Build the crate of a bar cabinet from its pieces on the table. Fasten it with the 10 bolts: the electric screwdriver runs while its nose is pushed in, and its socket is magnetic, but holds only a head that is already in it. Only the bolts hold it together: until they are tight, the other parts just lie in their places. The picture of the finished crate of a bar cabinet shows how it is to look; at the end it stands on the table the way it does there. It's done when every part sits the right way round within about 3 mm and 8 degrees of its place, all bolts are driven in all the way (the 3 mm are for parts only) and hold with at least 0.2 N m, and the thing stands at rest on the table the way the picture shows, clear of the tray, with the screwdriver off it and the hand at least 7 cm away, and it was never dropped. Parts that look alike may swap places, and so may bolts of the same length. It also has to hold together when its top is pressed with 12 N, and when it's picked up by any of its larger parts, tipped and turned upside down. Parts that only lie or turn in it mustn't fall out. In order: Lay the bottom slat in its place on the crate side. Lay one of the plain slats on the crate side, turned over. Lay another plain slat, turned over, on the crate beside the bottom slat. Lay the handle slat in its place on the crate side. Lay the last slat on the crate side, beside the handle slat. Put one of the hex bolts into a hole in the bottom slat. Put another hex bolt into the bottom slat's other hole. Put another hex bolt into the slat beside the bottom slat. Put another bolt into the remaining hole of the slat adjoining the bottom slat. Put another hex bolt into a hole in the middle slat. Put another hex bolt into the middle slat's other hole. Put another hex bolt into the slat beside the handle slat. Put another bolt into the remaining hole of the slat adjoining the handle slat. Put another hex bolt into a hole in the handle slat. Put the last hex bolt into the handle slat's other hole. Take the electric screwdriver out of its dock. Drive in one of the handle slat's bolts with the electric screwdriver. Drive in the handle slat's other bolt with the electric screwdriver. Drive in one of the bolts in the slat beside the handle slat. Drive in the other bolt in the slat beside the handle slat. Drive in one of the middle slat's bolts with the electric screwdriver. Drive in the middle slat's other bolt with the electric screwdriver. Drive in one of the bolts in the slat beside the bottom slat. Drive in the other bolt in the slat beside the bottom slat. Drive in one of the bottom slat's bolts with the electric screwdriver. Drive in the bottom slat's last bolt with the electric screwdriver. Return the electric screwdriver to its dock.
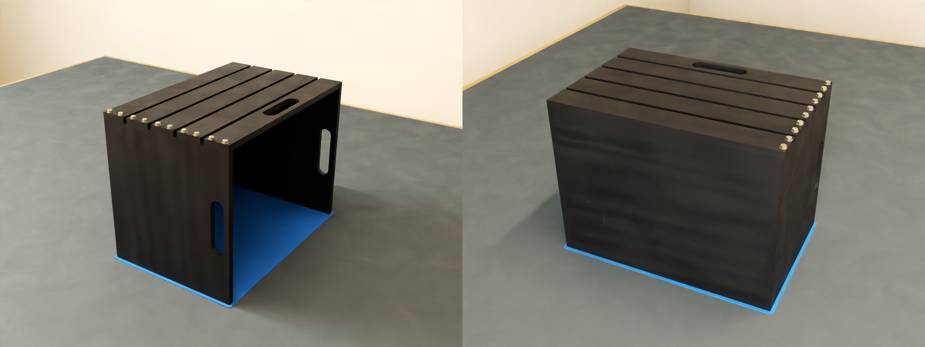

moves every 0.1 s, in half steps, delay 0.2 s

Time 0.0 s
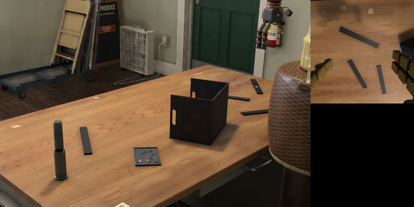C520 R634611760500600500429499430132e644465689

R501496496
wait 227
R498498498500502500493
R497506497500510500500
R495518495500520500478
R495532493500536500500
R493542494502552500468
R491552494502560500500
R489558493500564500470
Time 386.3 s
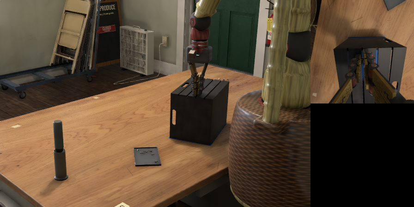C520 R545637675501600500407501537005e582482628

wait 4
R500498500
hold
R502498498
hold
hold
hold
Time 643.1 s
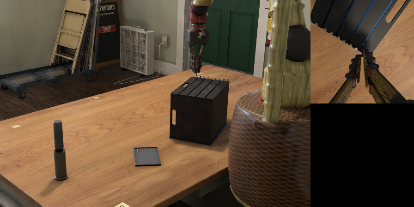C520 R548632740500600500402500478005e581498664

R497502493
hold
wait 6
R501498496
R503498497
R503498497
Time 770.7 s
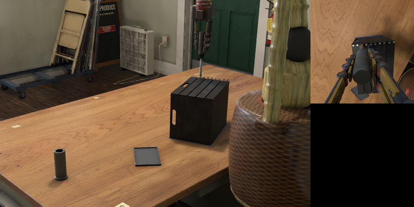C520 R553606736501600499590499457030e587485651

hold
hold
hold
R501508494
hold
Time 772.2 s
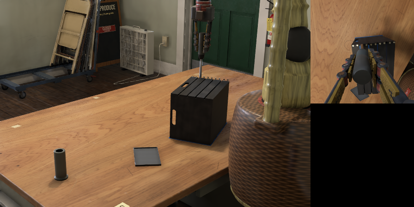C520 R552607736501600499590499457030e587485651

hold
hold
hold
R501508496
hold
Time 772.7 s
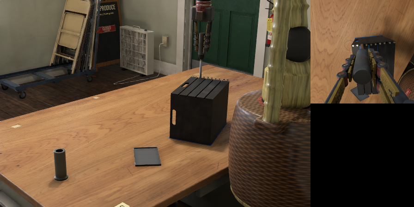C520 R553607735501600500590499457030e587485651

hold
hold
hold
hold
R503508495
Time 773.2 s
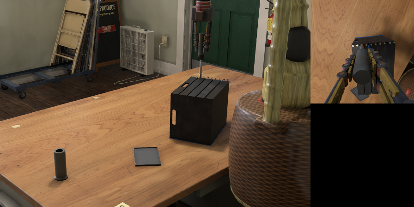C520 R552607736501600499590499457030e586485651

hold
hold
R501506496
hold
R501508496
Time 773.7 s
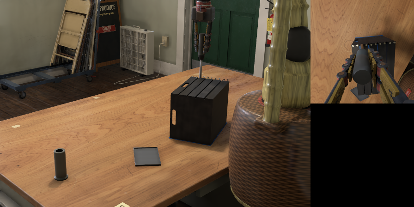C520 R553607735500600499590499457030e587485651

hold
hold
hold
hold
hold
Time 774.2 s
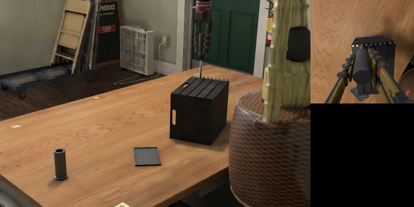C520 R553607736501600499590499457030e586485652

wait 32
R503498497
R502490498
R502486498
R502484498
R500478498
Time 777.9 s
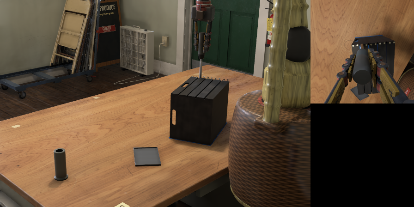C520 R553606736500600499590499457030e587485651

R501472496
R509480490
R517490489
R519494490
R516496493
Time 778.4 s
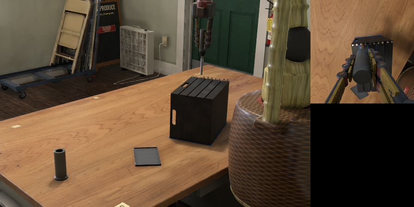C520 R554603735501600499590499457030e588483649

R510498494
R503500495
R501498496
hold
hold
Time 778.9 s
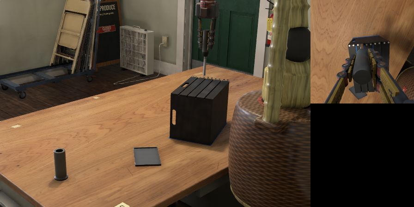C520 R557603734501600499590499457030e589482648

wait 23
R499496496
R497498495
R499500496
R499502496
R501502496
R501500496
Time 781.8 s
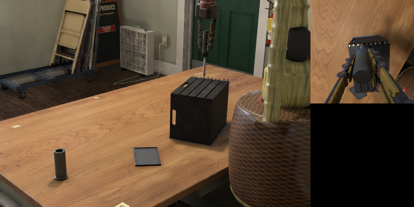C520 R556604734501600499590499457030e589483649

R501502496
R499502494
hold
hold
hold
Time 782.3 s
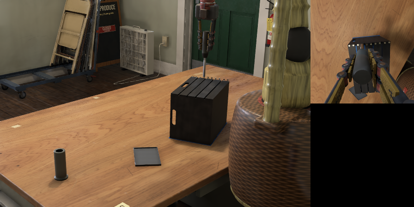C520 R556605734501600499590499457030e589483649

hold
hold
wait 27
R501502496
R501504496
R501506496
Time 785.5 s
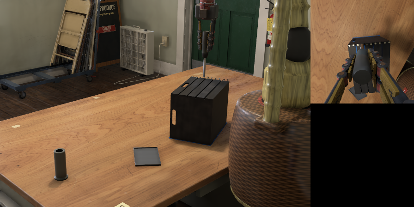C520 R556605734501600499590499457030e589483649

hold
R501506496
R501506494
hold
R501506496
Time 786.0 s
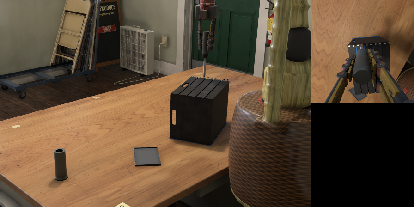C520 R557605734501600499590499457030e589483649

R503508497
hold
hold
hold
R503508497
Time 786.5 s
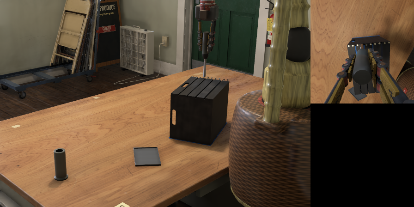C520 R557605734501600499590499457030e589483649

hold
hold
hold
hold
hold
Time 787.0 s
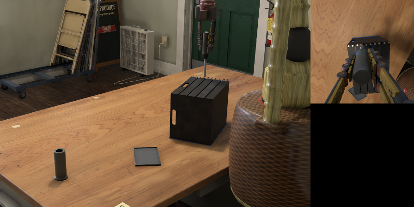C520 R557606734501600499590499457030e589483649

R504508493
hold
hold
hold
hold
